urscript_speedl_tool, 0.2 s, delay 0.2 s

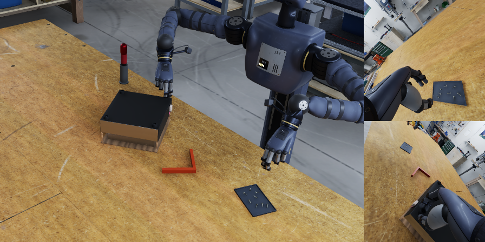R 1 1005 1740, 0 100 0, 6 0 -100, 15, tips 15 32 124, 24 61 125, 6 62 125, -10 43 56, -22 42 51. L 371 975 1252, 0 100 1, 61 -1 80, 40, tips 15 -19 125, 24 -74 126, 6 -74 125, -10 -40 66, -21 -39 59. Base. Camera 1152, 4 55 84, 100 -6 0

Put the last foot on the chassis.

speedl(in_tool([0.001, 0.001, 0.025, 0.00, 0.00, 0.00]), a=5) # right
rq_move(254) # right
set_thumb([0.000, 0.000, 0.000]) # right
set_index([0.000, 0.000, 0.000]) # right
set_middle([0.000, 0.000, 0.000]) # right
set_ring([0.000, 0.000, 0.000]) # right
set_little([0.000, 0.000, 0.000]) # right
speedl(in_tool([0.000, 0.000, 0.000, 0.00, 0.00, 0.00]), a=5) # left
rq_move(147) # left
set_thumb([0.000, 0.000, 0.000]) # left
set_index([0.000, 0.000, 0.000]) # left
set_middle([0.000, 0.000, 0.000]) # left
set_ring([0.000, 0.000, 0.000]) # left
set_little([0.000, 0.000, 0.000]) # left
set_base([0.000, 0.000, 0.00])
